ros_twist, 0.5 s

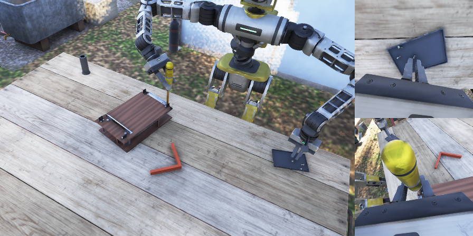R 422 -234 215, 20 74 -64, 96 -27 0, 33. L 393 380 35, 1 0 -100, -27 -96 -1, 9. Base. Camera 1273 182 921, -66 -28 -70, -44 90 6

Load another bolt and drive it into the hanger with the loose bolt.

right_twist: {linear: {x: -0.002, y: -0.001, z: -0.002}, angular: {x: 0.00, y: 0.00, z: 0.00}}
right_gripper: {position: 0.024}
left_twist: {linear: {x: 0.000, y: 0.000, z: 0.000}, angular: {x: 0.00, y: 0.00, z: 0.00}}
left_gripper: {position: 0.009}
cmd_vel: {linear: {x: 0.000, y: 0.000}, angular: {z: 0.000}}
